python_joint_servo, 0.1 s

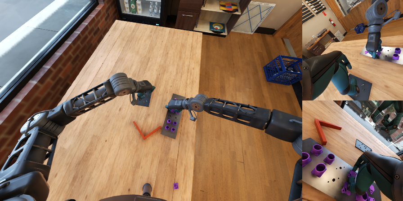R joints 87 45 -119 103 95 -25 -28, 478 -109 9, 5 -2 -100, 24 97 -1, 8, tips 18 30 107, 18 62 108, 7 43 67, -10 42 60. L joints 49 41 -57 115 54 -69 18, 500 70 142, 0 0 -100, -71 70 -1, 20, tips 17 -23 107, 17 -71 108, 7 -44 74, -10 -40 66. Torso joints 302. Base. Head 7 65. Camera 220 7 684, 42 5 -91, 12 -99 0
right.servo_j([1.518, 0.784, -2.085, 1.797, 1.664, -0.433, -0.488])
right.gripper.move(0.008)
right.move_thumb(0.018, 0.030, 0.107)
right.move_index(0.018, 0.062, 0.108)
right.move_middle(0.007, 0.043, 0.067)
right.move_ring(-0.010, 0.042, 0.060)
left.servo_j([0.864, 0.724, -0.995, 2.013, 0.935, -1.207, 0.306])
left.gripper.move(0.020)
left.move_thumb(0.017, -0.023, 0.107)
left.move_index(0.017, -0.071, 0.108)
left.move_middle(0.007, -0.044, 0.074)
left.move_ring(-0.010, -0.040, 0.066)
torso.move(0.302)
base.move(0.000, 0.000, 0.000)
head.move(0.123, 1.135)

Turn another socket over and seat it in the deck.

right.servo_j([1.527, 0.773, -2.095, 1.798, 1.639, -0.439, -0.456])
right.gripper.move(0.005)
right.move_thumb(0.017, 0.031, 0.106)
right.move_index(0.018, 0.060, 0.107)
right.move_ring(-0.010, 0.041, 0.060)
left.servo_j([0.863, 0.724, -0.995, 2.014, 0.934, -1.207, 0.307])
left.move_thumb(0.017, -0.022, 0.107)
